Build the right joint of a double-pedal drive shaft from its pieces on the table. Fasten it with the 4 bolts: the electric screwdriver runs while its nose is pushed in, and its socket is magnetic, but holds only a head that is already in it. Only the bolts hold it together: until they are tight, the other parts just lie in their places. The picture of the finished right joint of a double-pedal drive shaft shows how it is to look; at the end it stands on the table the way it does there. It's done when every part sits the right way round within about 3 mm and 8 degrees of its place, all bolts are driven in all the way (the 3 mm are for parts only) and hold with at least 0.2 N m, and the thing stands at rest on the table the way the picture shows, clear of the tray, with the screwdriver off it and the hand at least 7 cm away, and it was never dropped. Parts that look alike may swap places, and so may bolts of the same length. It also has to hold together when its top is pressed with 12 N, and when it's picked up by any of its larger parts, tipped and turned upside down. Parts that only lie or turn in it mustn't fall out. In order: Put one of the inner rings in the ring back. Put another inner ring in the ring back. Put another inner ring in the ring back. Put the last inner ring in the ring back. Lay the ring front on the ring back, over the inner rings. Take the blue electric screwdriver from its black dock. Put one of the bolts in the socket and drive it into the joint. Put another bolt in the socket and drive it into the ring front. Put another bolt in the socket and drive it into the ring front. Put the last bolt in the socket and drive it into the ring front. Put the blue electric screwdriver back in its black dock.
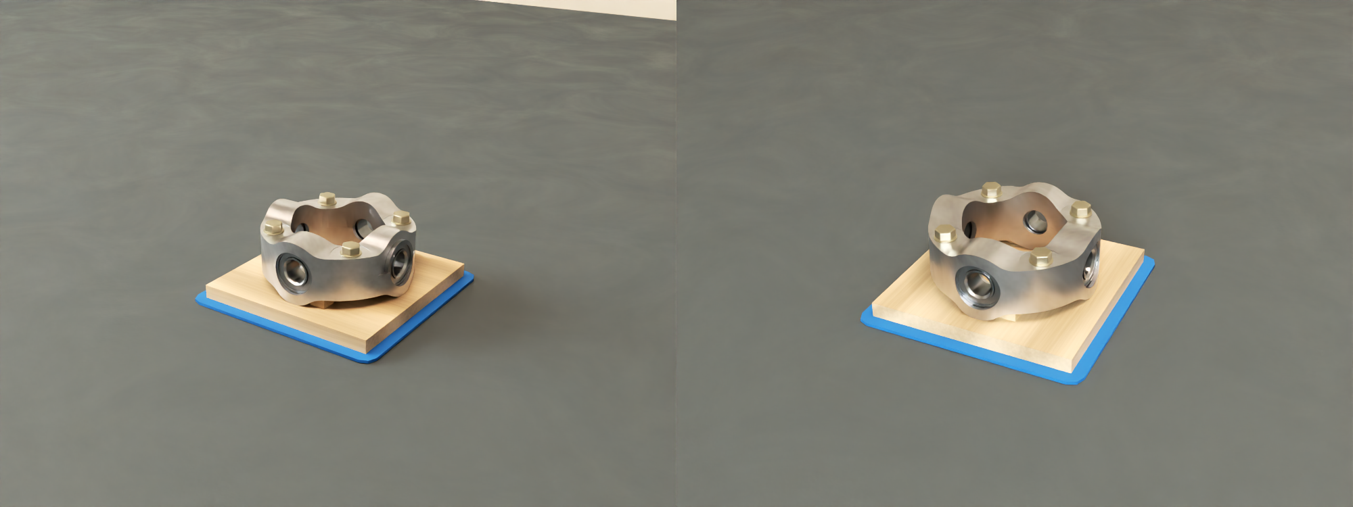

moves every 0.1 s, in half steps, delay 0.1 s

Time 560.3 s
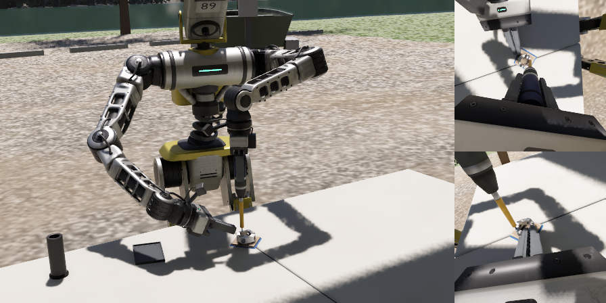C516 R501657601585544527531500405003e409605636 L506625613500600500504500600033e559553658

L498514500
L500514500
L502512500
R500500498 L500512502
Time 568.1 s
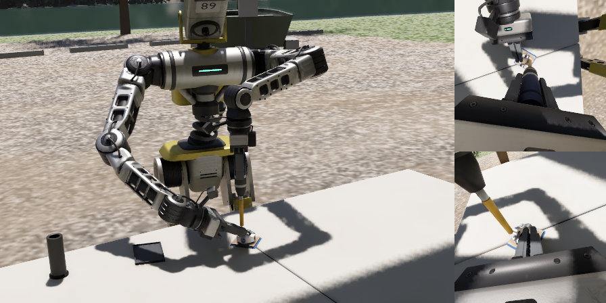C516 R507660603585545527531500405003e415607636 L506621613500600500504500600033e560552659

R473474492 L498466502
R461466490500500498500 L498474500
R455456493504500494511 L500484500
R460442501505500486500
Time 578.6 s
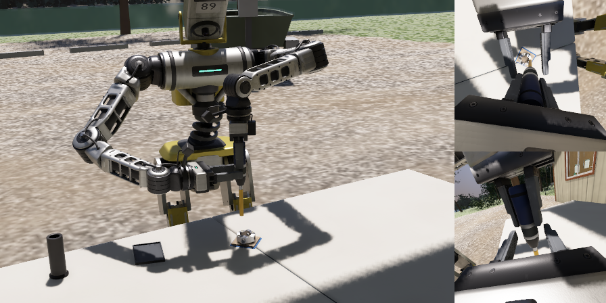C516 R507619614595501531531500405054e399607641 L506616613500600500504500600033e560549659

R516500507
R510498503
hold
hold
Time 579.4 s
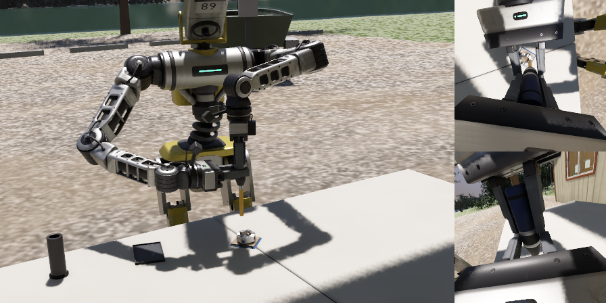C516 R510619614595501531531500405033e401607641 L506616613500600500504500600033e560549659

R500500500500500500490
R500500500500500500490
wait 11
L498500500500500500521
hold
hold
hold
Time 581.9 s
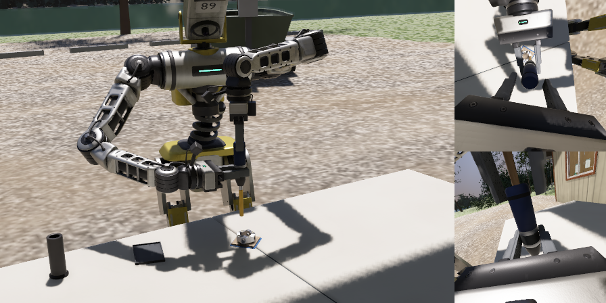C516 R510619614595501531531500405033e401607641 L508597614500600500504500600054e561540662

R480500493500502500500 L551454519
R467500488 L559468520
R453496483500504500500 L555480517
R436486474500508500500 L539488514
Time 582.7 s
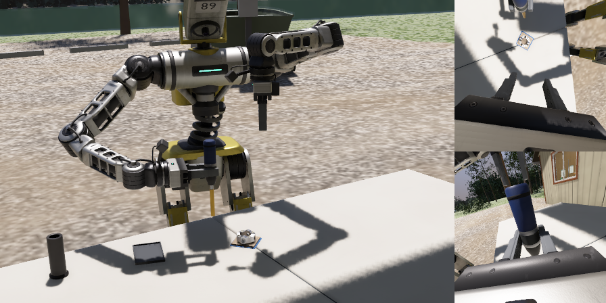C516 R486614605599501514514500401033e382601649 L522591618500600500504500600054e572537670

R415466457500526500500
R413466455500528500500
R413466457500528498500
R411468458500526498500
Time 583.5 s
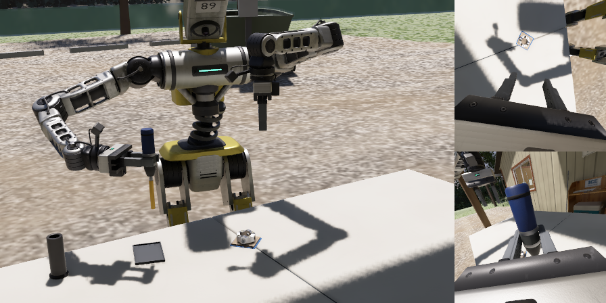C516 R445602586596501471471500404033e362582663 L522591618500600500504500600054e572537669

R407490458500526500500
R409492454500528500500
R409494454500528500500
R405494458498528500500
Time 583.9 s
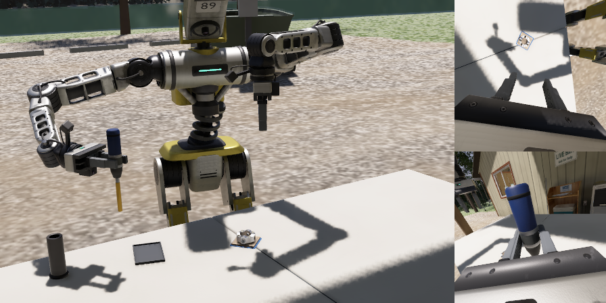C516 R425600576588501453453500412033e359574666 L522591618500600500504500600054e572537669

R401494460498526500500
R403496458500524500500
R405500458500520498500
R411504459500514498500
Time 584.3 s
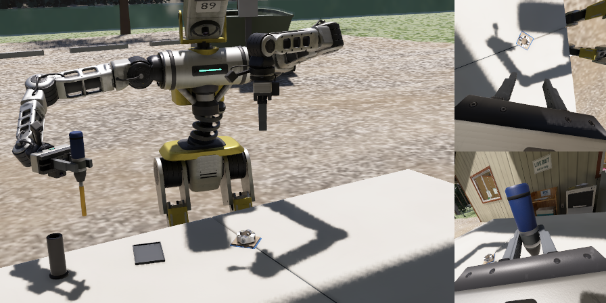C516 R406600568580501440440500420033e358570667 L522591618500600500504500600054e572537669

R424512467500508500500
R446518477
R469520486500502500500
R486516493
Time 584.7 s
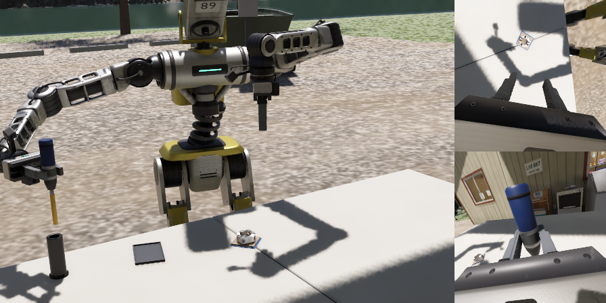C516 R393604563578501437437500422033e360579665 L522591618500600500504500600054e572537669

R496510498
hold
hold
hold
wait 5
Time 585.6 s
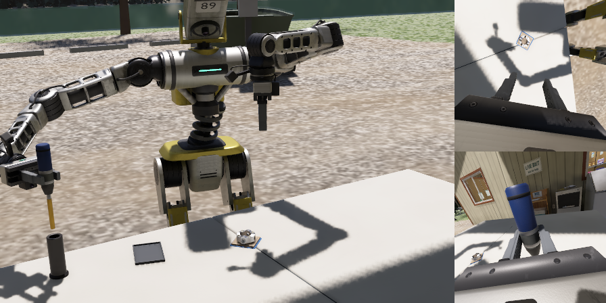C516 R393605563577501437437500423033e361580665 L522591618500600500504500600054e572537669

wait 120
R500500502
R500504502
R502512502
R502524502
R502536504
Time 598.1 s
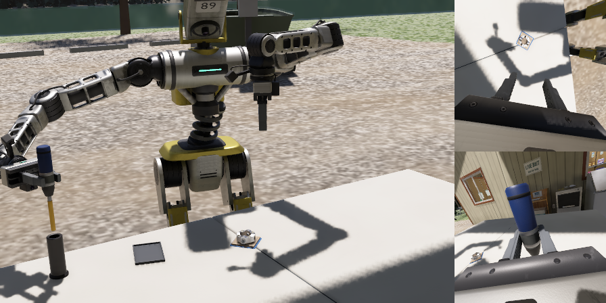C516 R393609563577501437437500423033e361582665 L522591618500600500504500600054e572537669

R502546504
R502554504
R502560500
R500564498
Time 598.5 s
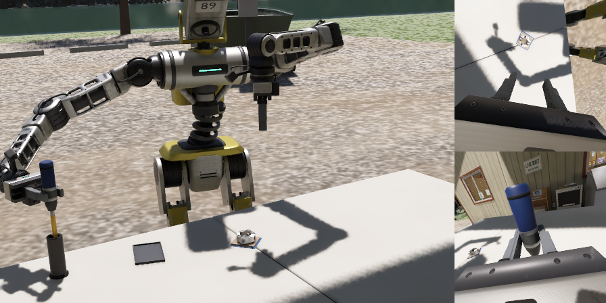C516 R394619564578501437437500422033e365590663 L522591618500600500504500600054e572537669

R498564498
R498560500
R500548500
R502536500
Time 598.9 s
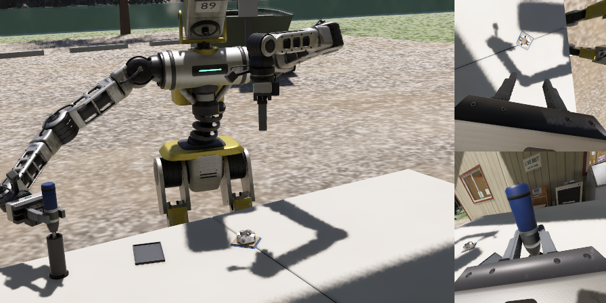C516 R393633564578501437437500422033e373598658 L522591618500600500504500600054e572537669

R500524500
R498516500
R500508500
R500506498
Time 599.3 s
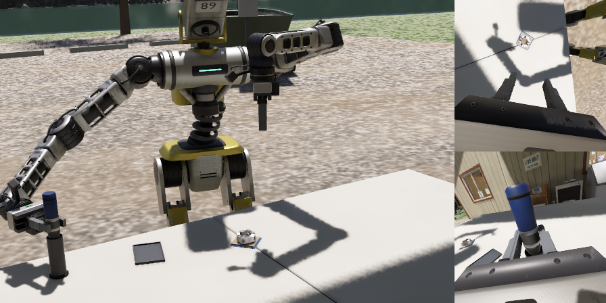C516 R393636564578500437437500422033e376600656 L522591618500600500504500600054e572537669

L500500500
hold
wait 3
R500506498500500500521
hold
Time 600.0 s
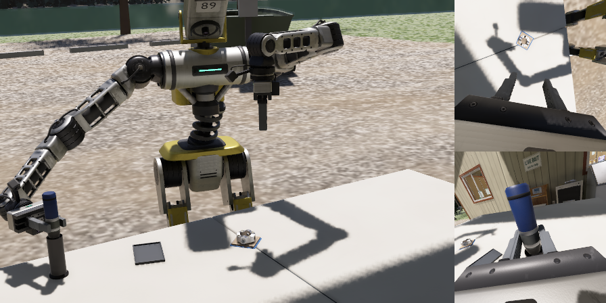C516 R393636564578500437437500422033e377601655 L522591619500600500504500600054e572537670

hold
hold
R500500502
R496500504
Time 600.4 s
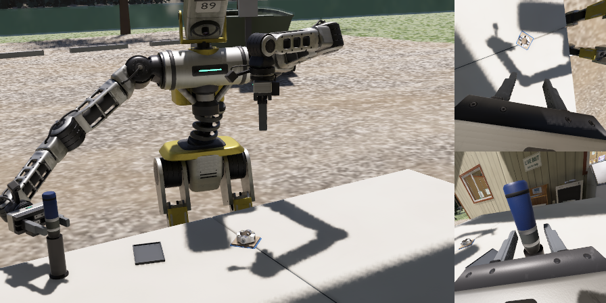C516 R393636564578500437437500422054e377601655 L522591618500600500504500600054e572537670

R487500511
R475498522
R462498532
R456498537
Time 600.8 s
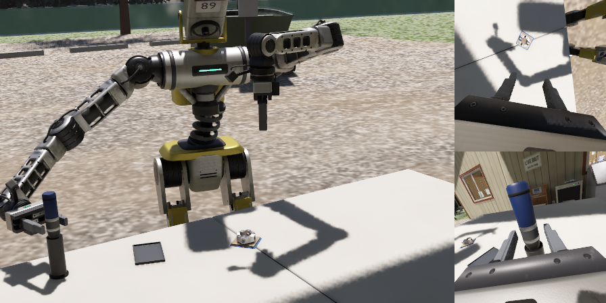C516 R388636568578500437437500422054e374600658 L522591618500600500504500600054e572537670

R454500537
R464500530
R475500520
R487500511
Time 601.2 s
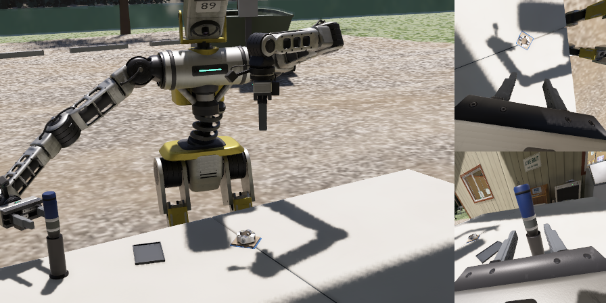C516 R381636574578500437437500422054e372599660 L522591618500600500504500600054e572537670

R494500504
hold
hold
hold
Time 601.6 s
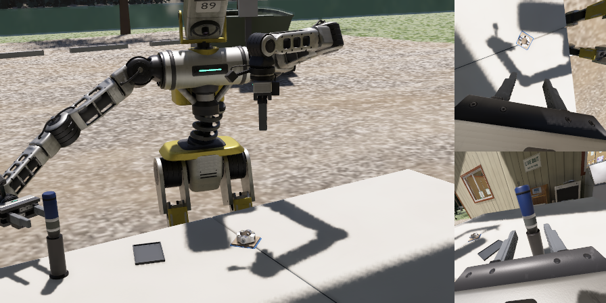C516 R380636575578500437437500422054e372599660 L522591618500600500504500600054e572537670

hold
hold
hold
hold
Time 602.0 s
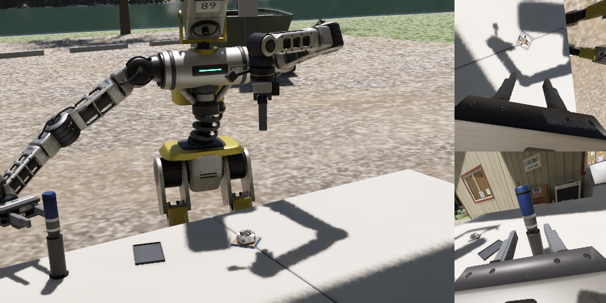C516 R380636575578500437437500422054e372599660 L522591618500600500504500600054e572537670

hold
hold
hold
hold
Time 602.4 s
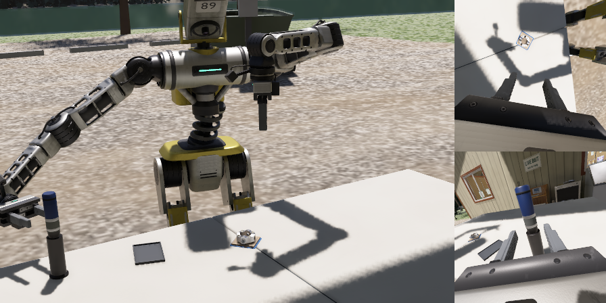C516 R380636575578500437437500422054e372599660 L522591618500600500504500600054e572537670

done
